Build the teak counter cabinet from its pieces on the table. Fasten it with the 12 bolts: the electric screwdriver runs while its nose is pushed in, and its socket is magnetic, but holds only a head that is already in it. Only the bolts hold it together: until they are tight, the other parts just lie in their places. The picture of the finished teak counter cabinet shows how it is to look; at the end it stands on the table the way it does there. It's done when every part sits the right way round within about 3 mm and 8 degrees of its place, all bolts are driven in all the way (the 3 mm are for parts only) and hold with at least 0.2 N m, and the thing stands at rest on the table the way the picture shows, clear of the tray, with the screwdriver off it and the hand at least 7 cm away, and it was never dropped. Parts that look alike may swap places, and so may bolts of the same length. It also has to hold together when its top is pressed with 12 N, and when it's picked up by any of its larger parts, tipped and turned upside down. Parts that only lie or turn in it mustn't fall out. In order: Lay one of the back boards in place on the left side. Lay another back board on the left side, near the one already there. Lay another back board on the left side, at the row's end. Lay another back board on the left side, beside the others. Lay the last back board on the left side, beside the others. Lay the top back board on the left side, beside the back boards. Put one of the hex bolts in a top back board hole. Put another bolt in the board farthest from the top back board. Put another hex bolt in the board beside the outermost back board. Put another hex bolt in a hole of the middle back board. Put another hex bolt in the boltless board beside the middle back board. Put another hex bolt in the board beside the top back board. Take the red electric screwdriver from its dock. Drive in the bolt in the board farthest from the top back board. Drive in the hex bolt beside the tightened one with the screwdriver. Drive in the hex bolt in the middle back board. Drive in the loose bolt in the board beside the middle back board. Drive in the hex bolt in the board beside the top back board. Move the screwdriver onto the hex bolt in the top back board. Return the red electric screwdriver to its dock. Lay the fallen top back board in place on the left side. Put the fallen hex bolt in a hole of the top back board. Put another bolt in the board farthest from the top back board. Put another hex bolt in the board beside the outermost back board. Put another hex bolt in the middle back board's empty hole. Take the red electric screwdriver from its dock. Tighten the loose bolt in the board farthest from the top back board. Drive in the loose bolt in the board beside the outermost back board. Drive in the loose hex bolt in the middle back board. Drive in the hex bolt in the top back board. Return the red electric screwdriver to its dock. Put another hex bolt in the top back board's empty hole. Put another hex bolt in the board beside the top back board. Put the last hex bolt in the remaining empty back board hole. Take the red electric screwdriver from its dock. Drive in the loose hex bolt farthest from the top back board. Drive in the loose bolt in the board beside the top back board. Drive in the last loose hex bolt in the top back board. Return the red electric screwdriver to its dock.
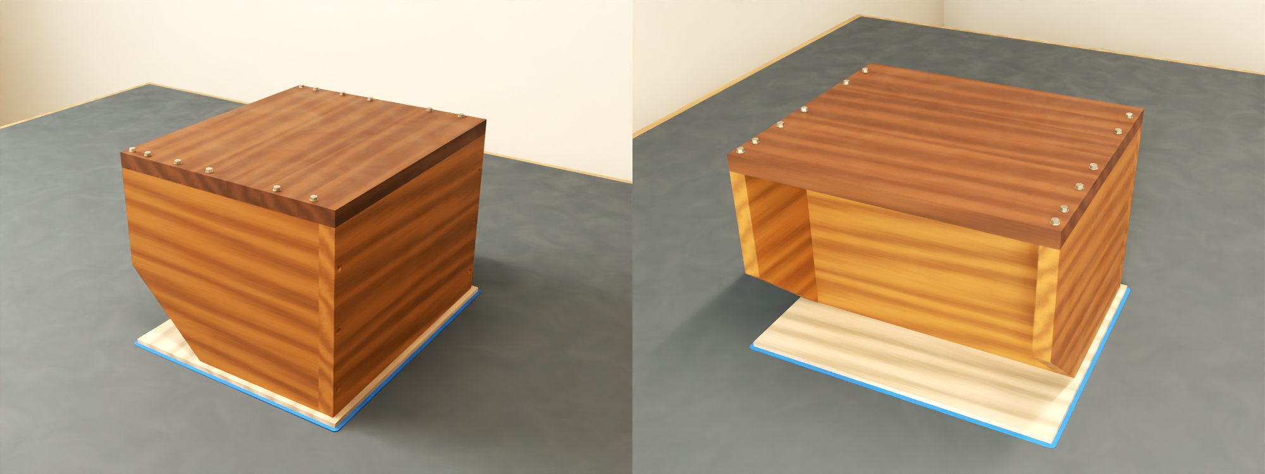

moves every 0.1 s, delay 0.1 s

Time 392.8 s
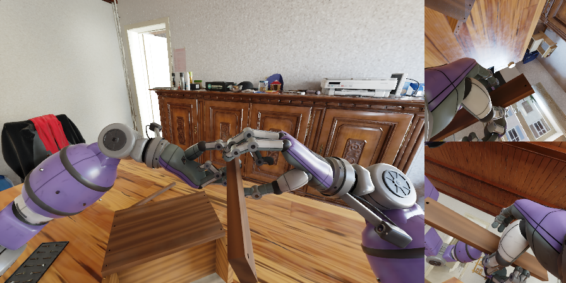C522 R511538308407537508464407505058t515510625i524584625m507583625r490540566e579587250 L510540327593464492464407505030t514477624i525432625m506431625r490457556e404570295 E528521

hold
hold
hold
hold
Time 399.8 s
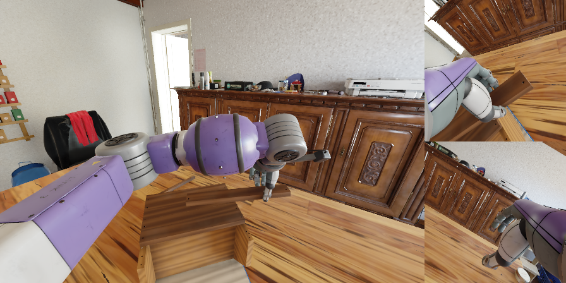C522 R631574286513585551540448576058t515510625i524584625m507583626r490540566e606578175 L536577347500600500500500400030t516477624i524432625m507431625r490457556e461540322 E528521

Lt503463485 B457485545
B468489534
B483494518
Li497520494
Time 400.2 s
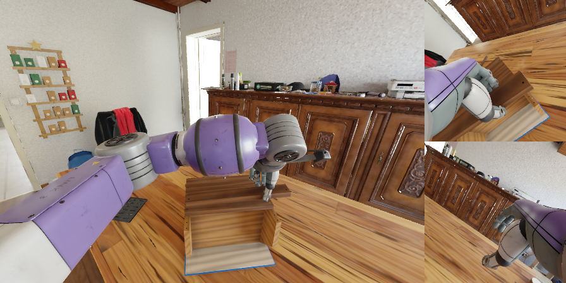C521 R631574286513585551540448576058t515510625i524584625m507583626r490540566e606578176 L536576347501600500500500400030t516477624i524432625m507431625r490457556e461540323 E528521

hold
hold
hold
hold
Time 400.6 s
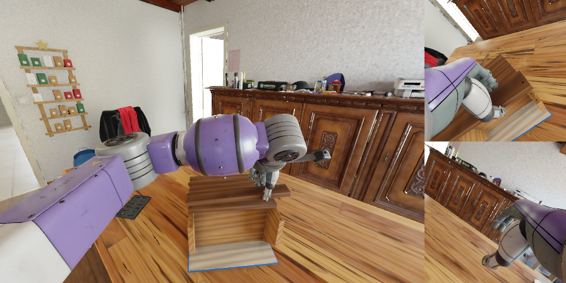C522 R631574285513585551540448576058t515510625i524584625m507583626r490540566e606578175 L536577347500600500500500400030t515477624i523432625m507431625r490457556e461540322 E528521

hold
hold
hold
hold
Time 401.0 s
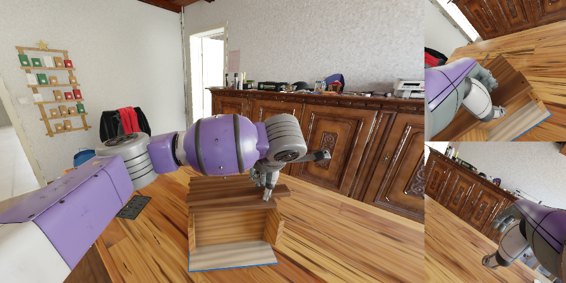C522 R631574286513585551540448576058t515510625i524584625m507583626r490540566e606578175 L536577347500600500500500400030t515477624i523432625m507431625r490457556e461540322 E528521

hold
hold
E499505
L500500500t503463485 E494525
E488551
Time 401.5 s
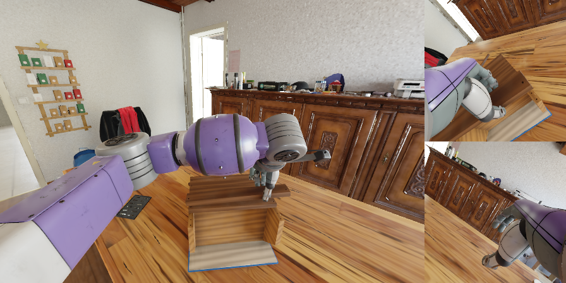C522 R631574286513585551539448576058t515510625i524584625m507583626r490540566e606578175 L536577347500600500500500400030t515477624i523432625m507431625r490457556e461540322 E528521

E483569
E484566
hold
hold
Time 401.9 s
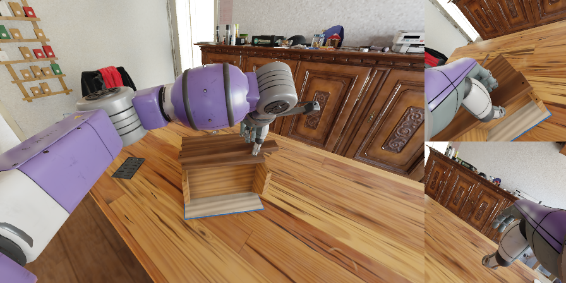C536 R627568294510585552535448578058t515510625i524584625m507583626r490540566e609572182 L529571350500600500506500400030t515477624i523432625m507431625r490457556e455534320 E524535

hold
hold
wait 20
Lt503463486
hold
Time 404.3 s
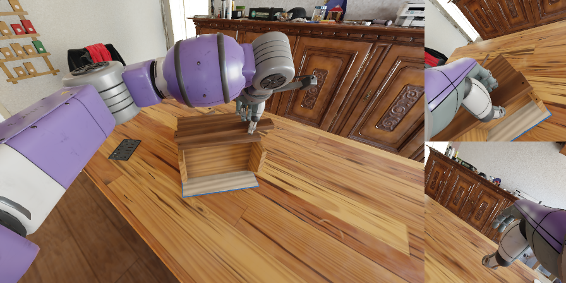C540 R626566297509585552534448579058t515510625i524584625m507583626r490540566e610571185 L527569351500600500507500400030t515477624i523432625m507431625r490457556e454532320 E523539

hold
Li499519494
hold
Li498519494
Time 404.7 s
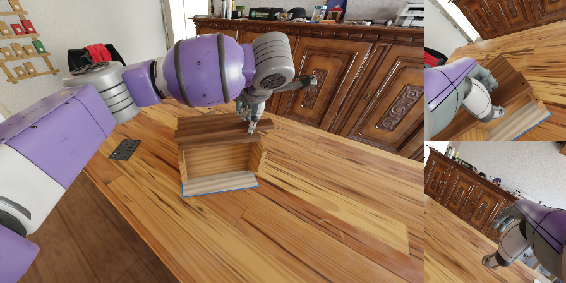C540 R626566297509585552534448579058t515510625i524584625m507583626r490540566e610571185 L527569351500600500507500400030t514477624i523432625m507431625r490457556e454532320 E523539

hold
hold
L500503500
L500508499500500502500
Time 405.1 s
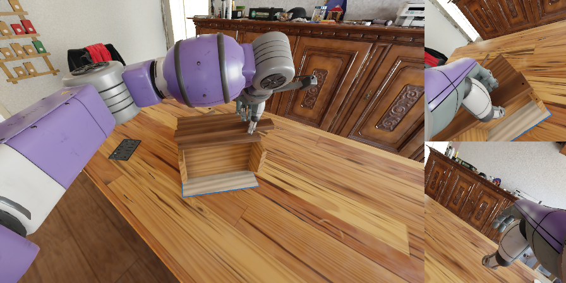C540 R626566297509585552534448579058t515510625i524584625m507583626r490540566e610571185 L527569351500600500507500400030t514477624i523432625m507431625r490457556e454532320 E523539

L501516498500500504500
L502523498501499505500
L502528498501499505500
L502528498500500506500
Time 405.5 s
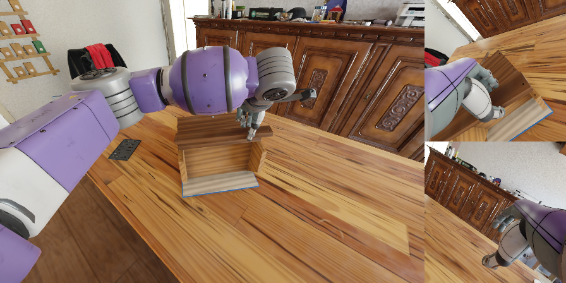C540 R626566297509585552534448579058t515510625i524584625m507583626r490540566e610571185 L527576350496600501508501400030t514477624i523432625m507431625r490457556e456535320 E523539

L502524498500500505500
L501520499500500503500t505463486
L500513500e502502500
L499507501
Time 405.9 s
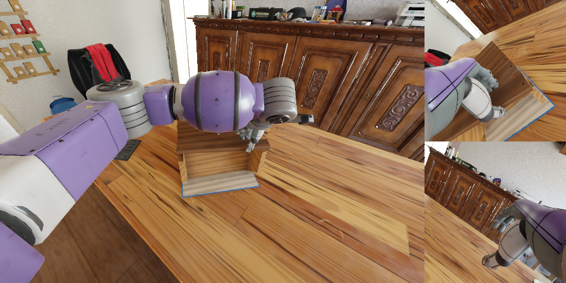C540 R626566297509585552534448579058t515510625i524584625m507583626r490540566e609571185 L527587349489599500508501400030t514477624i523432625m507431625r490457556e459540320 E523539

L500502501
L500501500
hold
hold
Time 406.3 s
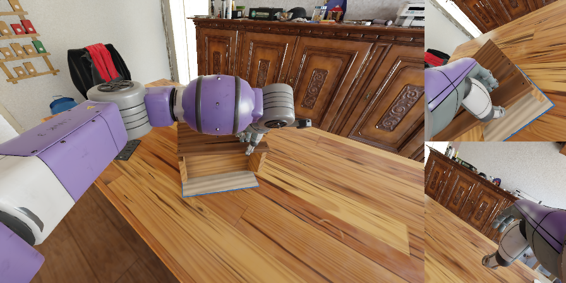C540 R626566297509585552534448579058t515510625i524584625m507583626r490540566e610571185 L527589350489599500508501400030t515477624i523432625m507431625r490457556e459540320 E523539

hold
Lt504463485
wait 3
Lt505463485
hold
hold
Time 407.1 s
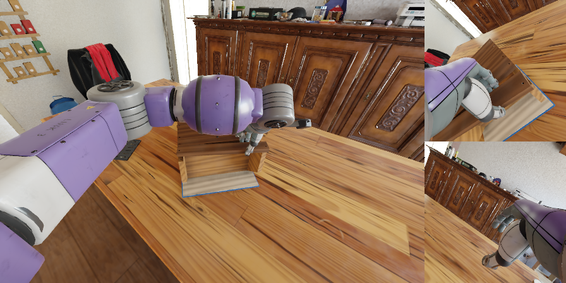C540 R626566297509585552534448579058t515510625i524584625m507583626r490540566e610571185 L527589350489599500508501400030t515477624i523432625m507431625r490457556e459540320 E523539

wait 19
L500500500500500501500m498519491
L500501501
L499501502
L499501502
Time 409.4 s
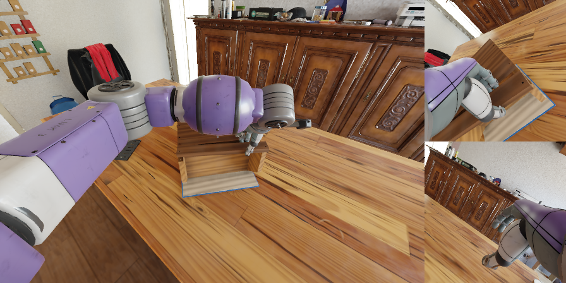C540 R626566297509585552534448579058t515510625i524584625m507583626r490540566e610571185 L527589350489599500508501400030t515477624i523432625m506431625r490457556e459540320 E523539

L499501502499500500500
L500502501t503463486
L500502500500499499500
L500502500
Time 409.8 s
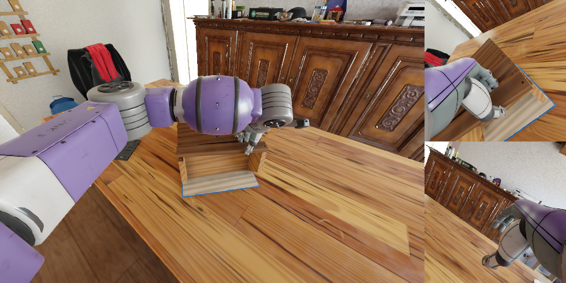C540 R626566297509585552534448579058t515510625i524584625m507583626r490540566e610571185 L527590350489599500508500400030t515477624i523432625m505432625r490457556e459541320 E523539

L499503500t503463485
hold
hold
hold
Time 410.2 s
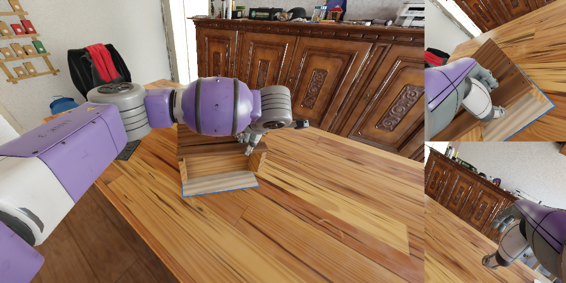C540 R626566297509585552534448579058t515510625i524584625m507583626r490540566e610571185 L527590351490599500509501400030t515477624i523432625m505432625r490457556e458541320 E523539

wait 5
Lt502463485
hold
hold
hold
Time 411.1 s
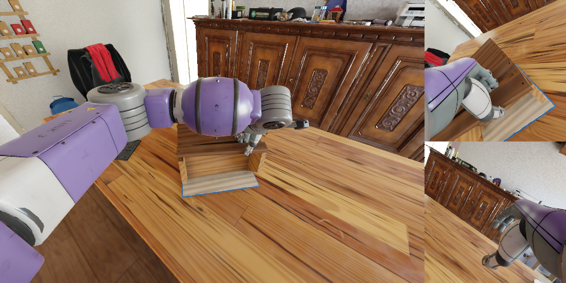C540 R626566297509585552534448579058t515510625i524584625m507583626r490540566e610571185 L527590351490599501509501400030t514477624i523432625m505432625r490457556e458541320 E523539

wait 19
L500503501499501500500
hold
L499503501499501499500m501518492
L499504502498502499500t504462485
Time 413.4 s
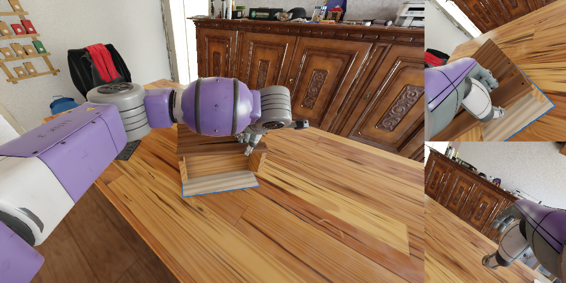C540 R626566297509585552534448579058t515510625i524584625m507583626r490540566e610571185 L527590351490599501508501400030t514477624i523432625m505432625r490457556e458541320 E523539

Lt505463485i498520493m500518493
L499501502499501499500i498519494
L499501502t506461484m498516494
Li498519494m499516494
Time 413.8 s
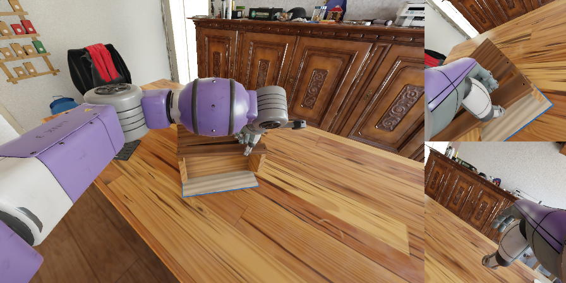C540 R626566297509585552534448579058t515510625i524584625m507583626r490540566e610571185 L527591351492600499505500400024t514475624i523436625m507436624r490457556e457542320 E523539

Lt505461484
Li498519493m499516493
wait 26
Lt504461484
hold
Lt502475493i498512496m499510496
Lt500496499i500502499m500502499
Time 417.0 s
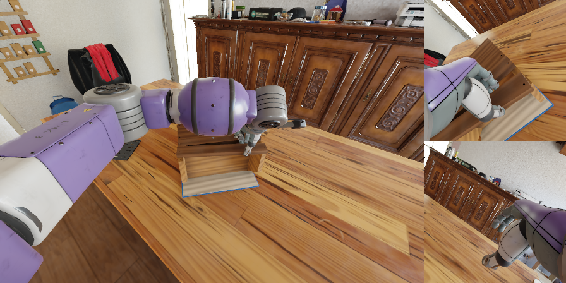C540 R626566297509585552534448579058t515510625i524584625m507583626r490540566e610571185 L527591351492600499506500400024t514475624i523437625m507437624r490457556e457542320 E523539

Lt500501500i500499500m500499500
Lt500501500i500498500m500498500
Lt500500499i500497500m500497500
Lt500501499i500497500m500496500
Lt501504499i500492500m500490501r500501503
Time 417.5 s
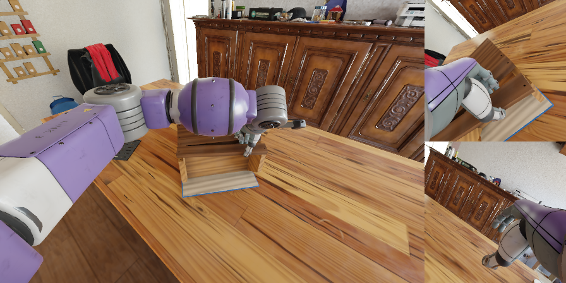C540 R626566297509585552534448579058t515510625i524584625m507583626r490540566e610571185 L527591351492600499505500400029t514479624i523435625m507437624r490457556e457542320 E523539

Lt501503500m500487502r500502506
Lt501501500m499485502r500502508
Lt500499500m499483502
Lm499483502r500501504
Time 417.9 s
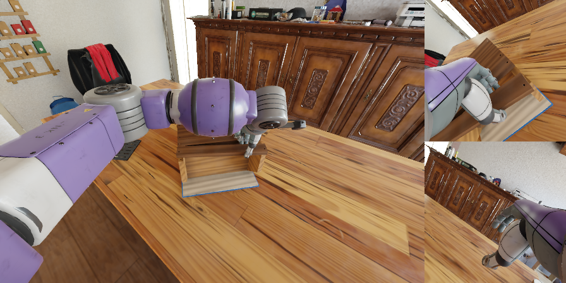C540 R626566297509585552534448579058t515510625i524584625m507583626r490540566e610571185 L527591350491600499505500400037t515483624i523427625m507434623r490459561e457542320 E523539

L499501504500500500500t500498501m499482503
L498501505m499481503r500500502
L498500506m499480503
Lm500479503
Lm500478503
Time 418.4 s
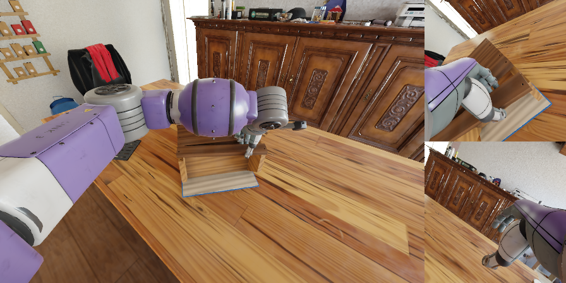C540 R626566297509585552534448579058t515510625i524584625m507583626r490540566e610571185 L527591350491600499504499400036t515480625i523427625m506431624r490460566e457542320 E523539

L497500507m500477503
Lm500476502
Lm500475502
hold
Lm500474502
Lm500473502
Lm500472502
Lm501471501
hold
L498500507501499500500t500502500i500498500m501468500
L498499507504498499500
L498497506508497498500m500468499
L497498503511496498500m500473498
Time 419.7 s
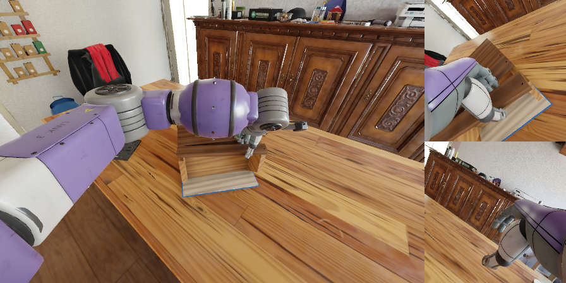C540 R626566297509585552534448579058t515510625i524584625m507583626r490540566e610571185 L527590350492600502506503400043t515481625i523425625m507422626r490460566e457542320 E523539

L497497500513495498500m500486500
L497494500514495497500m499488501
L497495502513495498500m499490501
L498497504509496499500m499495501
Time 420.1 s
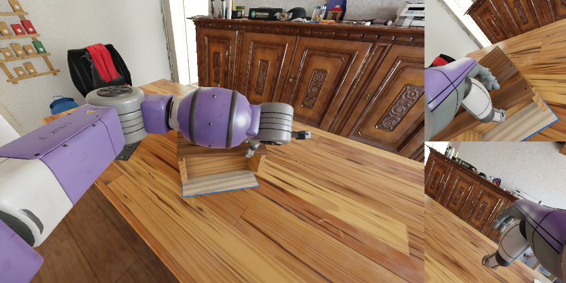C540 R626566297509585552534448579058t515510625i524584625m507583626r490540566e609571185 L527589350495598520512520403047t515482625i523425625m507415625r490460566e457543320 E523539

L500499504505498499500m500513500
L499499506m500516499
L498500509m500513499e498496500
L498500509
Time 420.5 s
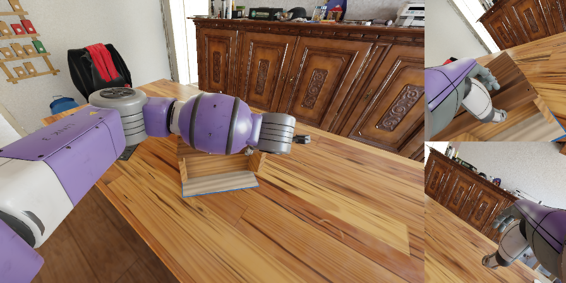C540 R626566297509585552534448579058t515510625i524584625m507583626r490540566e609571185 L526588352495596528516529406046t515483625i523425625m506418626r490460566e457543319 E523539

L499500508
L499500506
L499499504501500500500
L499500503
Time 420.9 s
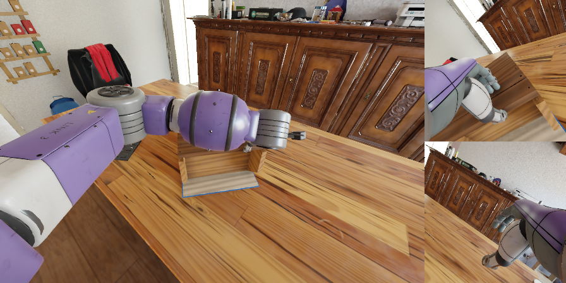C540 R626567297509585552534448579058t515510625i524584625m507583626r490540566e609571185 L526588356495596528516529406043t515483625i523425625m506424625r490460566e457543320 E523539

L500500502
hold
L501498498
L501494495
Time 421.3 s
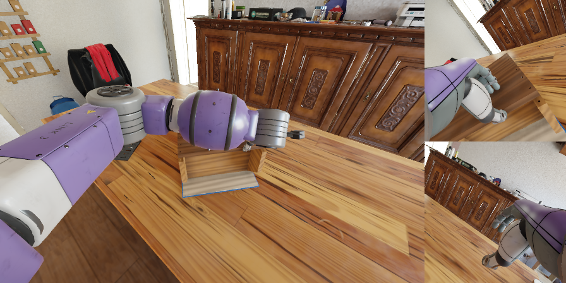C540 R626567297509585552534448579058t515510625i524584625m507583626r490540566e609571185 L526588356495596529516529406044t515483625i523425625m506424625r490460566e457543320 E523539

L501485495
L501474496
L500471498e501483501
L500476500
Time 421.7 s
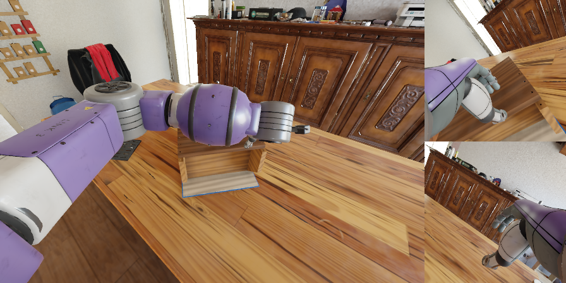C540 R626567297509585552534448579058t515510625i524584625m507583626r490540566e609571185 L526582355496596529516529406043t515482625i523425625m506424625r490460566e457540320 E523539

L500486500
L500494500
hold
hold
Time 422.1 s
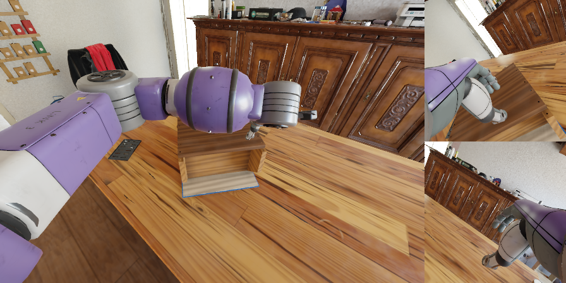C540 R626567297509585552534448579058t515510625i524584625m507583626r490540566e609571185 L526574354495596529516529406043t515482625i523425625m506424625r490460566e457536320 E523539

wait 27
B500501499
B501503498
B502506496
B503509495
